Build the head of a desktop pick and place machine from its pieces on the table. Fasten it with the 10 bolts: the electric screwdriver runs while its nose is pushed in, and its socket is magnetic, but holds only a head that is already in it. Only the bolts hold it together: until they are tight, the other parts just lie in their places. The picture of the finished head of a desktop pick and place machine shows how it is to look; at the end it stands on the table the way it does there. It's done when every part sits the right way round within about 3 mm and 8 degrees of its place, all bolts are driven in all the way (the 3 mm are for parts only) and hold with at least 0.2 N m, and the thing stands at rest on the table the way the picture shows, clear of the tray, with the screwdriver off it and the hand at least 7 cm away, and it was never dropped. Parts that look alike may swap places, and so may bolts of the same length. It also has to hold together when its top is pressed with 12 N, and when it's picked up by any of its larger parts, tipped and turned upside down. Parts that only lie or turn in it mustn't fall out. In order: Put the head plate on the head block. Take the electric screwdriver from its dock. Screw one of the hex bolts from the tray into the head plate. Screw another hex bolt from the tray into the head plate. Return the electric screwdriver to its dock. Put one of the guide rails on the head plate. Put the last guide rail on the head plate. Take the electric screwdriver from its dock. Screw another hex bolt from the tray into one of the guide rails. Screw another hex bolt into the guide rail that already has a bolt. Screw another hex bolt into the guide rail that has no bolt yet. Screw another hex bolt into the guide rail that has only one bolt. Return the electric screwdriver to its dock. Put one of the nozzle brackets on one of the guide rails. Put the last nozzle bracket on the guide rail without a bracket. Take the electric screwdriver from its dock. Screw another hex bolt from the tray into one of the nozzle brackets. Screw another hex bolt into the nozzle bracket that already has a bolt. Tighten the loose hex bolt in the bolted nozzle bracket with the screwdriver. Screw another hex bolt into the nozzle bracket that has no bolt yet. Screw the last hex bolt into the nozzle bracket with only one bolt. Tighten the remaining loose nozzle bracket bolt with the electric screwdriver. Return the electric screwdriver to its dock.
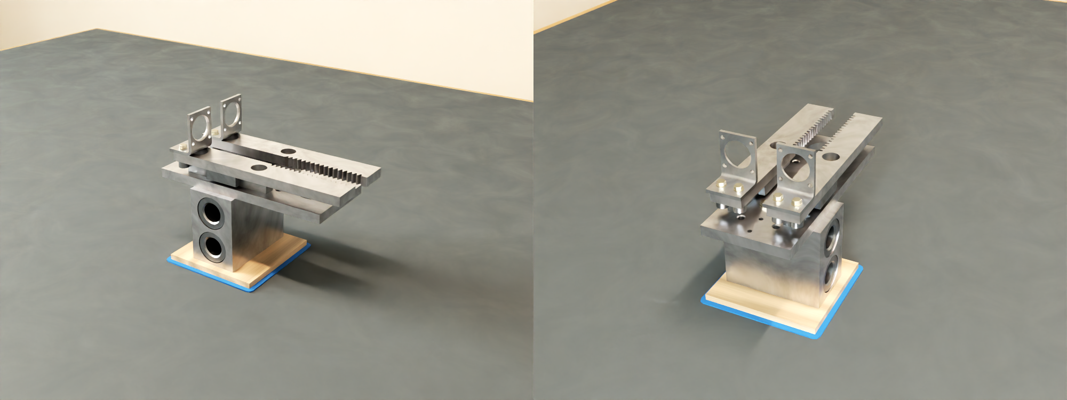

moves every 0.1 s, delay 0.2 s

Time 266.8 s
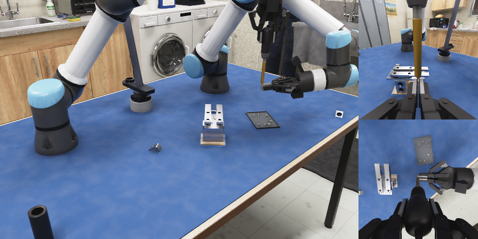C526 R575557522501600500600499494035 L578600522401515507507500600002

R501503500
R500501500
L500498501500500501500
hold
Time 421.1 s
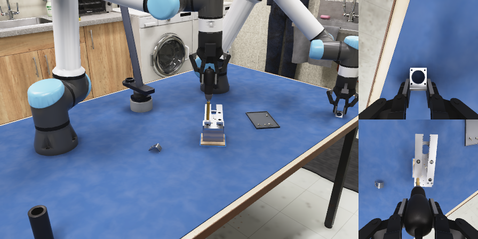C526 R526586502500600500600500494035 L671642558500600500411500545025

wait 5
R500504500
R500502500
R499496500
R499491500
R500485500
R501479500
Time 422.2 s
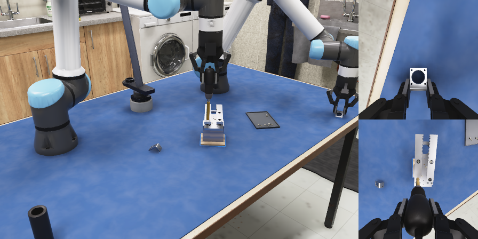C526 R526584502501600500600499494035 L671642558500600500411500545025

R505480500
R510484499
R516491498
R520497498
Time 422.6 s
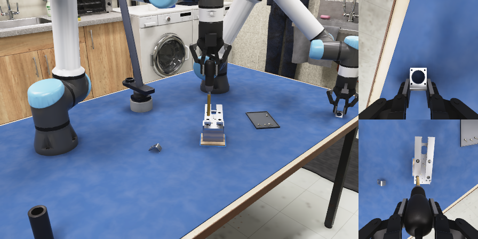C526 R527577502501600500600499494035 L671642558500600500411500545025

R519502498
R514504499500500500500
R508506499
R502506500 L500500500
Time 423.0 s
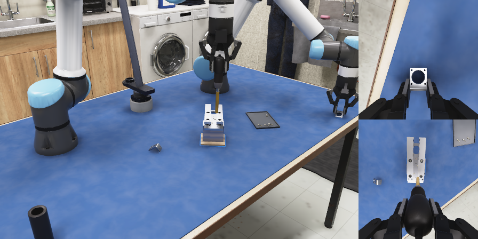C526 R535576501500600500600500494035 L670642558500600500411500545025

R500504500
R500502500
hold
hold
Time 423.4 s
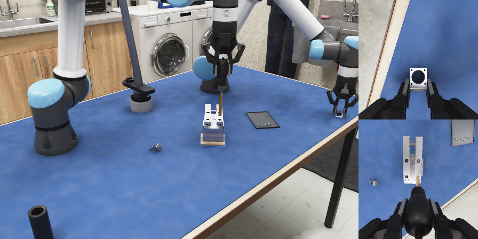C526 R536579501500600500600500494035 L671642558500600500411500545025

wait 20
R501500500500500501500
R501502500
R500505500
R500506500
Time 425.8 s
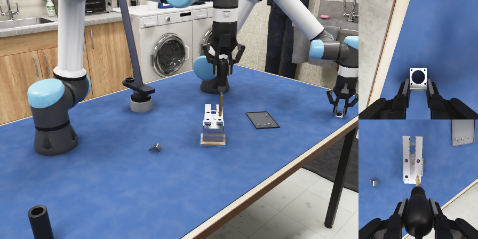C526 R537579501500600500600500494035 L671642558500600500411500545025

R500507500
R500506500
R500504500
R500503500
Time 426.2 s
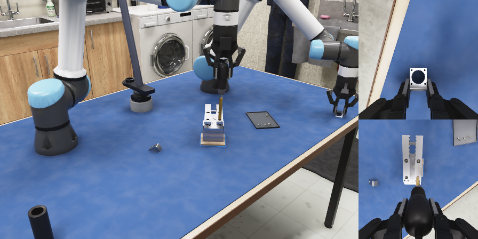C526 R536582501499600500600501494035 L670642558500600500411500545025

R500502500
hold
hold
hold
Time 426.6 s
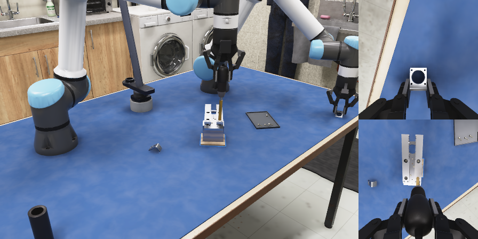C526 R537583501499600500600501494035 L670642558500600500411500545025

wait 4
R500500500
R500502500
R500504500
R500504500
R500505500
hold
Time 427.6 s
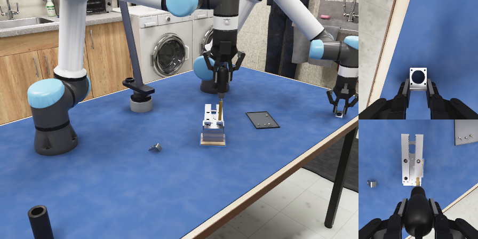C526 R537585501499600500600501494035 L670642558500600500411500545025

R500503500
hold
hold
hold
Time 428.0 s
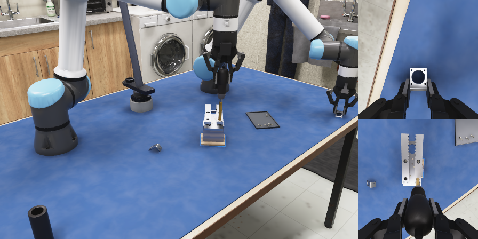C526 R537585501499600500600501494035 L670642558500600500411500545025

R500504500
hold
R500504500
R499504500
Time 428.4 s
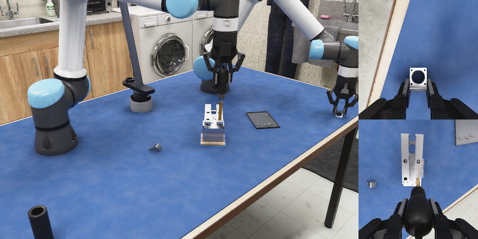C526 R537586501499600500600501494035 L670642558500600500411500545025

R499505500
hold
hold
hold
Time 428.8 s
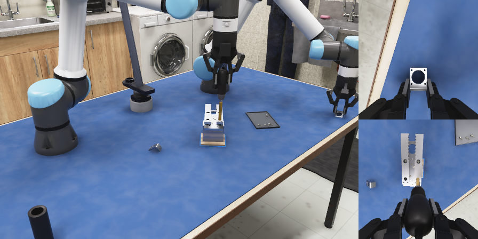C526 R536586501499600500600501494035 L670642558500600500411500545025

R500505500
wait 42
R500503500
R500499500
R499493500
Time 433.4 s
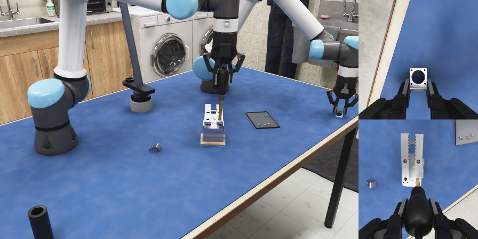C526 R537586501499600500600501494035 L670642558500600500411500545025

R499487500
R499480500
R498478498
R492481492
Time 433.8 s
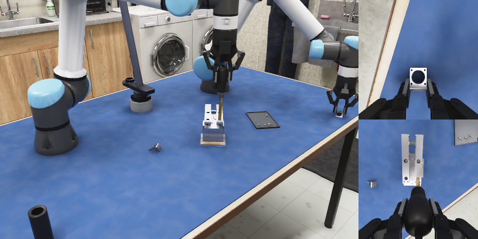C526 R536582501500600500600500494035 L671642558500600500411500545025

R485486484500501500500
R477491476500502500500
R470495470500502500500
R467497466500502500500
